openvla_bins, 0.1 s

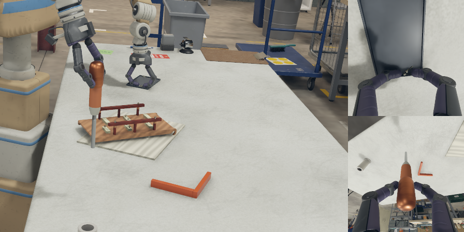R -188 -87 1367, 31 93 21, 33 -31 89, 29, tips 0 -23 145, 0 23 146. L -134 -116 2318, 0 94 33, 95 11 -31, 18, tips 0 18 130, 0 -16 128. Base. Camera 739, 9 -93 -36

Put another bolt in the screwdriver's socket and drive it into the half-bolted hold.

128 128 128 128 128 128 28 128 128 128 128 128 128 128 128 128 128 128 128 2 128 125 127 128 132 126 128 128 128
